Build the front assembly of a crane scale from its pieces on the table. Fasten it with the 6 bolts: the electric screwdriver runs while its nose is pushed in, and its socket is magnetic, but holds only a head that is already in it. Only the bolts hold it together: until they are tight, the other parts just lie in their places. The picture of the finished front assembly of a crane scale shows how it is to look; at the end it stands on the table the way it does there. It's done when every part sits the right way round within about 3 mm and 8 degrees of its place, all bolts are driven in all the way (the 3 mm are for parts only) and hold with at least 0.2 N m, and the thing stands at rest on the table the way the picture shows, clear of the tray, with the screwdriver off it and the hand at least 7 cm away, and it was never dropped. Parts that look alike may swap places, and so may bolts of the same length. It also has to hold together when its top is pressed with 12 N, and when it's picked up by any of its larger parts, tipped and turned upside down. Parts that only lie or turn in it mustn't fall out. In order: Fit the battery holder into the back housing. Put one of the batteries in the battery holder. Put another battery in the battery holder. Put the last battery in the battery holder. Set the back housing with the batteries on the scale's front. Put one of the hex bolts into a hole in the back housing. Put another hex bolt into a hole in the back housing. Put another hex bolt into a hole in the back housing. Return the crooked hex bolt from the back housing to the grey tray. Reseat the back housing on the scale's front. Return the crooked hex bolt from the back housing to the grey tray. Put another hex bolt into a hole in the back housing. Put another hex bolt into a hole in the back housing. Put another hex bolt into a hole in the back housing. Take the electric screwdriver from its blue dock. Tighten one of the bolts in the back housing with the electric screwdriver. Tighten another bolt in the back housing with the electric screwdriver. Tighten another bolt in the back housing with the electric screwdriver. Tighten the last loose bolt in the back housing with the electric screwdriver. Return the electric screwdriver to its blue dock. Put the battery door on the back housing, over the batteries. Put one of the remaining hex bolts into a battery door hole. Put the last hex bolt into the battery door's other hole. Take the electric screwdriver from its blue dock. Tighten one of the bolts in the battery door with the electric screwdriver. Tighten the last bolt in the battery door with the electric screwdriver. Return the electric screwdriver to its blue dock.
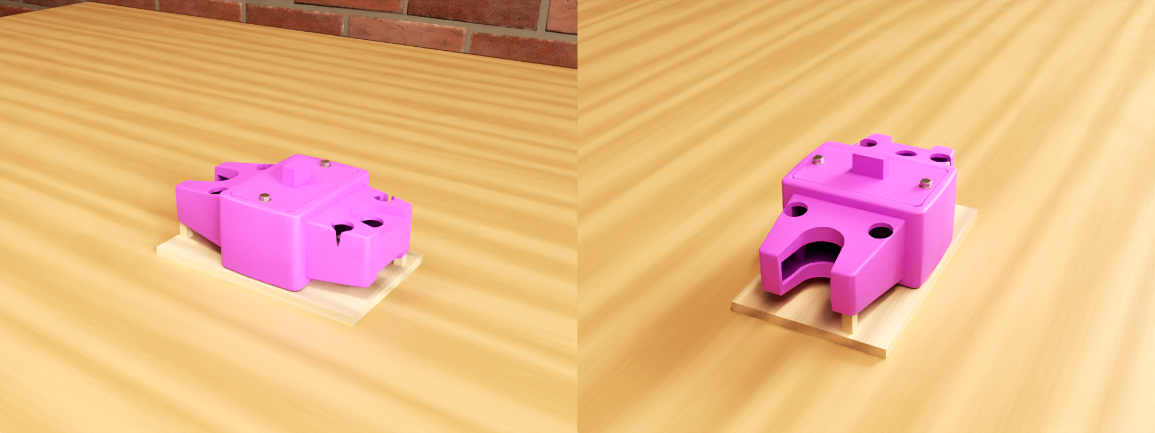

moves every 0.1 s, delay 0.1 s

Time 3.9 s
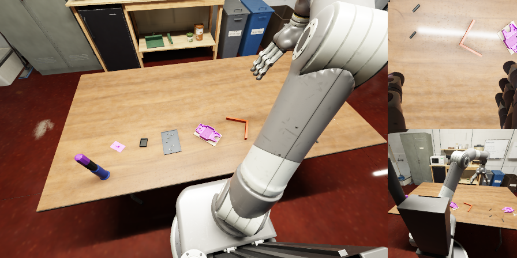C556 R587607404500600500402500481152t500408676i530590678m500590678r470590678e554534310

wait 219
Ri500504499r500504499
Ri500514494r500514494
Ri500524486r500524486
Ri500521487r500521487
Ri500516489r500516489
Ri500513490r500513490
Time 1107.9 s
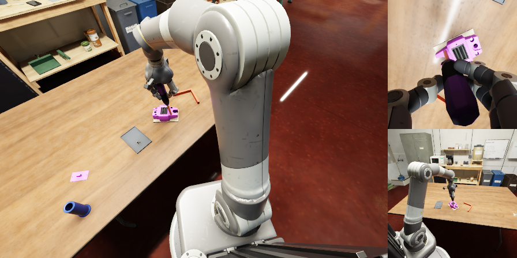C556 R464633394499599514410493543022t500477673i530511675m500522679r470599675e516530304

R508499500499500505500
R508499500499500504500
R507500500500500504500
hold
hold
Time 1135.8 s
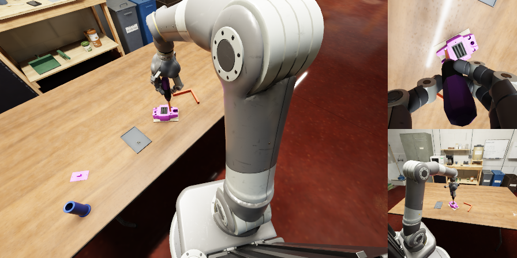C556 R468626395491599514411486543022t500477673i530510675m500522679r470599675e520528300

R497504512
R498507508
R499505503
R500503500
hold
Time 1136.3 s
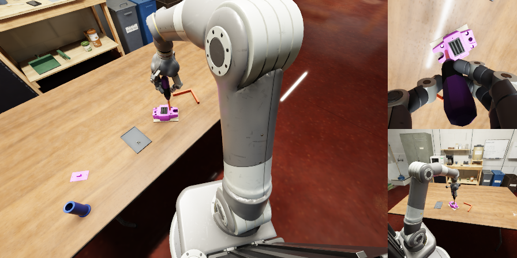C556 R467629399491599513411486543022t500477673i530510675m500522679r470599675e518531306

hold
hold
hold
hold
hold
Ri500490495
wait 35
Rm500477491
Ri500490496
hold
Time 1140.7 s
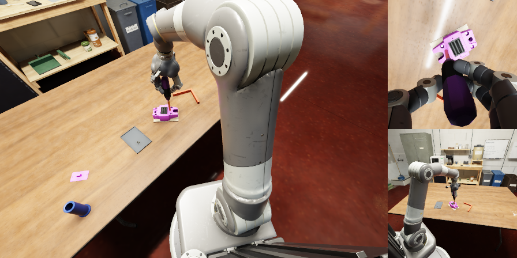C556 R467629399491599513411486543022t500477673i530510675m500522679r470599675e518531306

Rt500522490
hold
hold
Rm500476490
hold
Rt500521491
hold
hold
hold
hold
hold
hold
hold
Ri500489495
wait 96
Ri500488494
hold
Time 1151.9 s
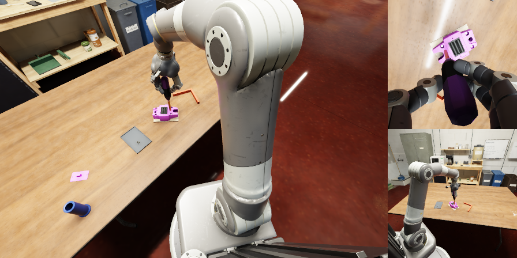C556 R467629399491599513411486543022t500477673i530510675m500522679r470599675e518531306

hold
hold
Ri500489495
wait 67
R495499497500499496500
R488500493501499490500
R482501490502499486500
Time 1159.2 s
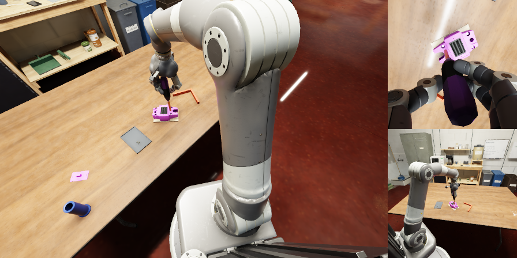C556 R465630398498599514410492542022t500477673i530510675m500522679r470599675e515531306

R480502489502499485500
R485505492501500488500
R491507496501500493500
R497505498501500497500
hold
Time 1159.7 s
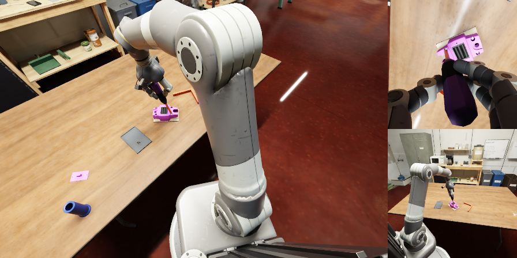C556 R459632394515597516409507542022t500477673i530510675m500522679r470599675e508534308

hold
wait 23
R501498499
hold
hold
R500499499
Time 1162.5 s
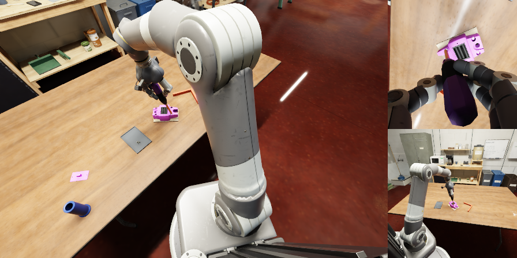C556 R459632394515597517410507542022t500477673i530510675m500522679r470599675e507534308

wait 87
R501499500
R501499501
R500501501
R499502500
R499501500
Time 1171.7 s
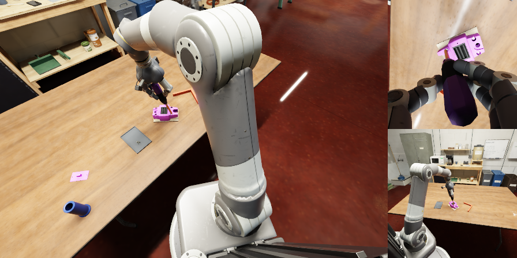C556 R459633394515597517410507542022t500477673i530510675m500522679r470599675e507534308

R498500500
R497499500
R497499499
R502498500500500502500
R507498500500500505500
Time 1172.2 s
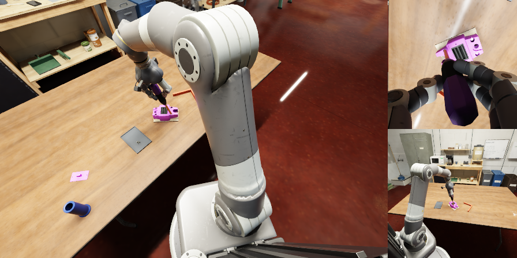C556 R458634394516597517410507542022t500477673i530510675m500522679r470599675e507534308

R510498500499500507500
R511497500499500508500
R510498500500500507500
R510499500500500506500
R509499500499500506500
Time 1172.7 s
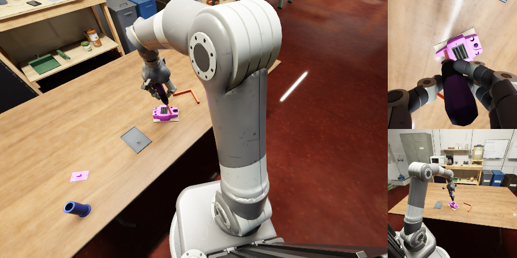C556 R463633394503599516409496542022t500477673i530510675m500522679r470599675e514531305

R509499500499500506500
R509499500500500505500
R509499500500500505500
R508499500500500504500
R508499501500500504500
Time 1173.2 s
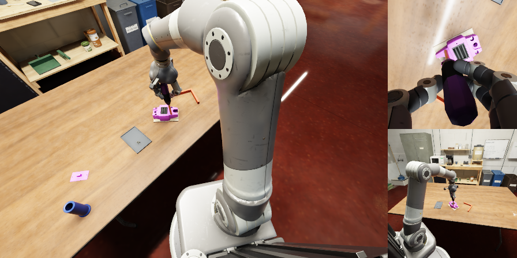C556 R467633395493599515410487542022t500477673i530510675m500522679r470599675e519529302

Rm500477491
hold
hold
hold
hold
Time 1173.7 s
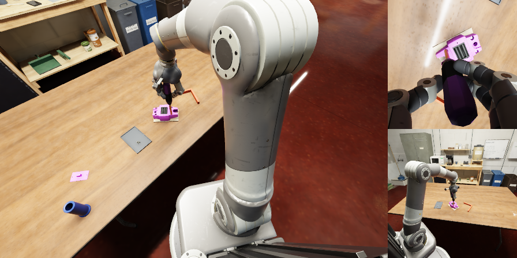C556 R468633395490598515410485542022t500477673i530510675m500522679r470599675e520529302

hold
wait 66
R500499500
R499500500
hold
R500500500
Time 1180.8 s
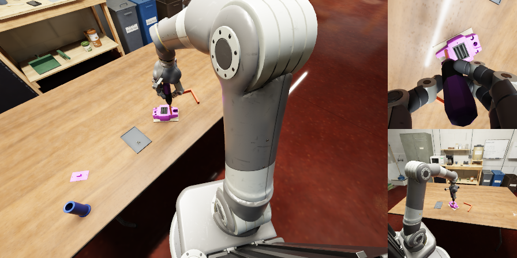C556 R468634395490598515410485542022t500477673i530510675m500522679r470599675e519529302

hold
hold
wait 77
R500501500
R500504500
R500506500
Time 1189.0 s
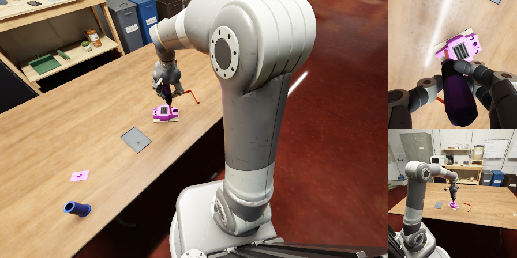C556 R468634395490598515410485542022t500477673i530510675m500522679r470599675e519529302

R500506500
R501506499
hold
R500505500
R500506500
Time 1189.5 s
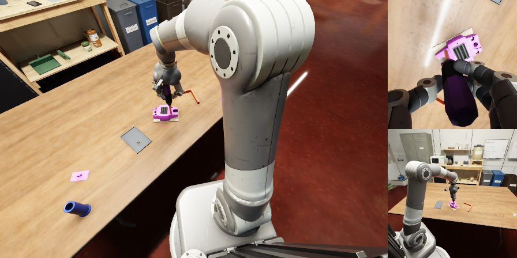C556 R468635395490598515410484542022t500477673i530510675m500522679r470599675e519529303

R500506500
R501507500i500488495
hold
hold
hold
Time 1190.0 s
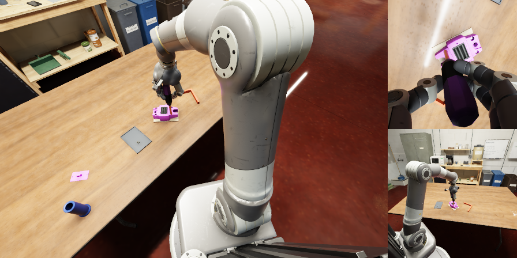C556 R468635395490598515410484542022t500477673i530510675m500522679r470599675e519529303

hold
hold
hold
hold
hold
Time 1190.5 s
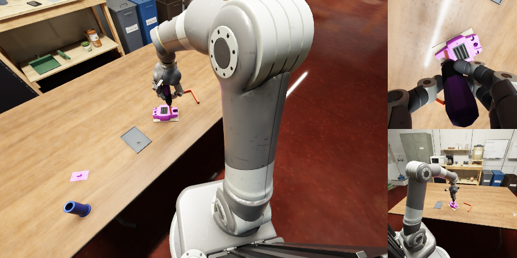C556 R468635395490598515410484542022t500477673i530510675m500522679r470599675e519529303

hold
hold
hold
hold
hold
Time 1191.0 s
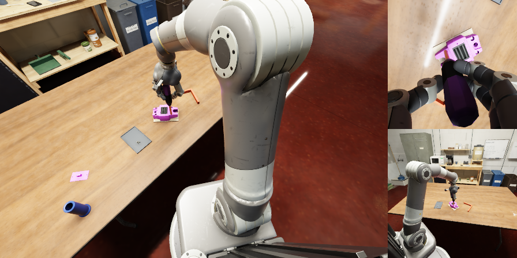C556 R468636395490598515410484542022t500477673i530510675m500522679r470599675e519529303

Rm500476491
hold
hold
hold
Rm500476490
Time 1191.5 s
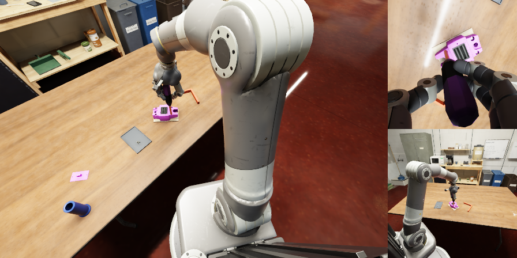C556 R468636395490598515410484541022t500477673i530510675m500522679r470599675e519529303

hold
hold
hold
hold
hold
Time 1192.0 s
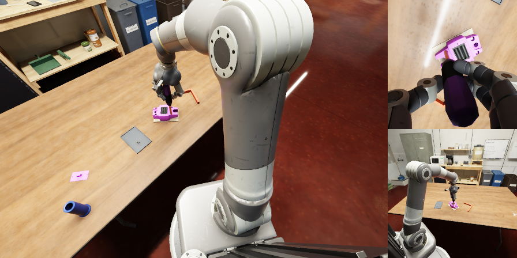C556 R468636395490598515410484541022t500477673i530510675m500522679r470599675e519529303

hold
hold
hold
Ri500489495
Rt500520492
